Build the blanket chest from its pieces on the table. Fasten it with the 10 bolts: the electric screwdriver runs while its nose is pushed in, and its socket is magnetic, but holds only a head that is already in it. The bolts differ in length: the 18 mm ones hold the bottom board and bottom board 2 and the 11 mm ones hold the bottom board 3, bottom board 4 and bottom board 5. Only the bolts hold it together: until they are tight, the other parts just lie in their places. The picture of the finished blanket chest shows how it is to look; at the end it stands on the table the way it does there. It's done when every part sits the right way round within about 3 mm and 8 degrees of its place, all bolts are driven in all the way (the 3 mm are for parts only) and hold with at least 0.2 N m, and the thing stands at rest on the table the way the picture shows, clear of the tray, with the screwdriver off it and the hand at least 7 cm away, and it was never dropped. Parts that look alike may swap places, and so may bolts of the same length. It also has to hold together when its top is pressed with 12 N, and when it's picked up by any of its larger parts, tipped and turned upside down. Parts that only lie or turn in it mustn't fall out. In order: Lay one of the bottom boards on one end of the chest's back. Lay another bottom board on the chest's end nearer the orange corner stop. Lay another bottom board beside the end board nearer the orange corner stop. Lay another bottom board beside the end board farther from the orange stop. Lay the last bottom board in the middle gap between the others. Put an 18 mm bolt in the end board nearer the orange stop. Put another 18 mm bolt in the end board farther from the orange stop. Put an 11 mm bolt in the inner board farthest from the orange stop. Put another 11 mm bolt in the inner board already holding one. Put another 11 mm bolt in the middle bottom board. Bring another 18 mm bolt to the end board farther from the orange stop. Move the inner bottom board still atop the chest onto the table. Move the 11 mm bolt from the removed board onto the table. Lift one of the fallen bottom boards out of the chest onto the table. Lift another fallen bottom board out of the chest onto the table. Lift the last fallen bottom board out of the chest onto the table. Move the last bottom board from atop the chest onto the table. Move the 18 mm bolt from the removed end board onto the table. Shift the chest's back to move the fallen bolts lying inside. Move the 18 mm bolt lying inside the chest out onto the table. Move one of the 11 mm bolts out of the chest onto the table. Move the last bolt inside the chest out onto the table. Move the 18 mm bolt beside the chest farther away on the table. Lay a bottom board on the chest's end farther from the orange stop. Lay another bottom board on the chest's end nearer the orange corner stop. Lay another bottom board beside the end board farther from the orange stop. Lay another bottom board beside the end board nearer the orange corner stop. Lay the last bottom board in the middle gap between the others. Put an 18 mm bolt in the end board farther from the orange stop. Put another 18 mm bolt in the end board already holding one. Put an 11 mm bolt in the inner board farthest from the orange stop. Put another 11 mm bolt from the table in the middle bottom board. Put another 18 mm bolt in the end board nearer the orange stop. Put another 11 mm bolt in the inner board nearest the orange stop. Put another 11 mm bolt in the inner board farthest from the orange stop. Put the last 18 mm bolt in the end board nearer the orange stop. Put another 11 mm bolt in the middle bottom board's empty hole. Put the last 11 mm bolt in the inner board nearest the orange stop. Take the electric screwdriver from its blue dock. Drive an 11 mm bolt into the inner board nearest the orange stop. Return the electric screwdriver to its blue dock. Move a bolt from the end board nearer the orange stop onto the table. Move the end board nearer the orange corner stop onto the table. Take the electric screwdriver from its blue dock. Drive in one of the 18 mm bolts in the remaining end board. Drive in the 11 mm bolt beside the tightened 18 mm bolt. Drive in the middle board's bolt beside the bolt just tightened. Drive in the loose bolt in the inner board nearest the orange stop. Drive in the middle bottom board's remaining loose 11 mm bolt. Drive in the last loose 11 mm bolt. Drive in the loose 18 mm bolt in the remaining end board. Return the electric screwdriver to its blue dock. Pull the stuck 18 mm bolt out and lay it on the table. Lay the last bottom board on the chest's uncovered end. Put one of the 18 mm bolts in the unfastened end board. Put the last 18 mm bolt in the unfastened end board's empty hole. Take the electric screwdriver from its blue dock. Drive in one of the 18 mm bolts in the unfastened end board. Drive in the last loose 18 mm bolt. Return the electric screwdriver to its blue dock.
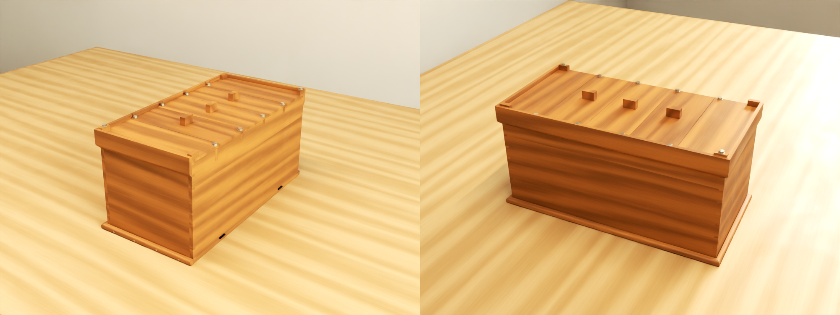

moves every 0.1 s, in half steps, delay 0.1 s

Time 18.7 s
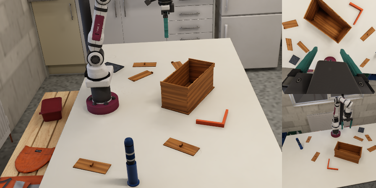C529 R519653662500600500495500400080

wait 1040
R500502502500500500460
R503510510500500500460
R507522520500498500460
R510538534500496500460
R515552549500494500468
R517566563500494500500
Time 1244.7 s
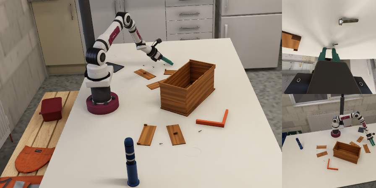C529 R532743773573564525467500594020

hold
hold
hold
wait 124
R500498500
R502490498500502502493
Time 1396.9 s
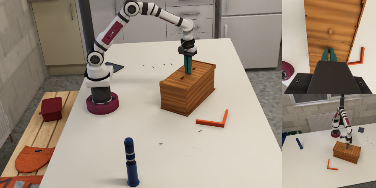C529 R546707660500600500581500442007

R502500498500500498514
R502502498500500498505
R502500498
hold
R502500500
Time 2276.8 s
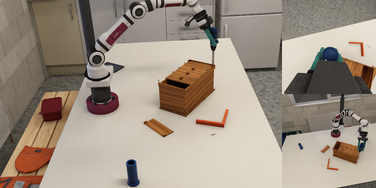C529 R583677677546587480461499408033

hold
hold
hold
R500510500
hold
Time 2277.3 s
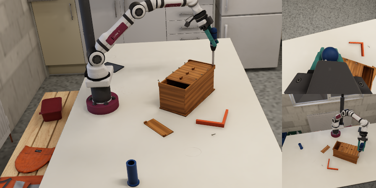C529 R583678677546587480461499408033

hold
hold
hold
hold
hold
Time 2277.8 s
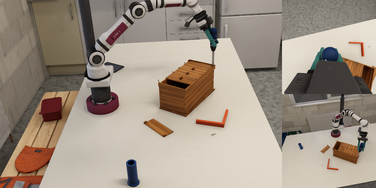C529 R583678677546587480461499408033

hold
hold
hold
hold
hold
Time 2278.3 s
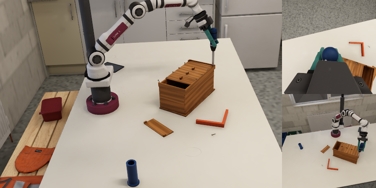C529 R583678677546587480461499408033

hold
hold
hold
hold
hold
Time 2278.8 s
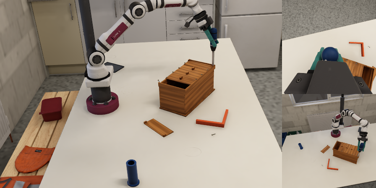C529 R583678677546587480462499408033

hold
hold
hold
hold
hold
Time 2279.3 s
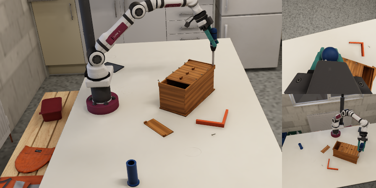C529 R583678677546587480461499408033

hold
R500504500500498502500
R500498500500494502500
R500494500500494500500
R500488500
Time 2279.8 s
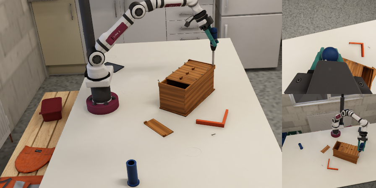C529 R583677677546587482464500407033

R500484498
hold
hold
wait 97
R498496500500502500500
R496494496500504500500
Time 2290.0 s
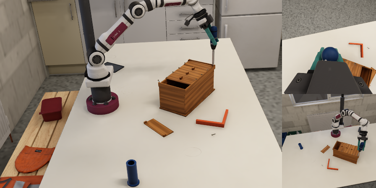C529 R583675676546587482464499407033

R489492489500514502500
R483490479500526502500
R474492469502538502500
R468494462502548502500
R466496458500550500500
